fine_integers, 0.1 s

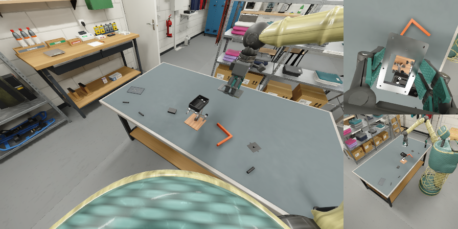R 649 -284 327, 0 0 -100, -80 60 -1, 69. Base. Head 3 48. Camera 129 4 679, 67 4 -74, 6 -100 0
64901,-28405,32663,-14116,28046,-88,6875,0,0,0,560,8329

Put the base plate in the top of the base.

65017,-26566,32323,-17177,26232,52,5544,-2,0,0,559,8329
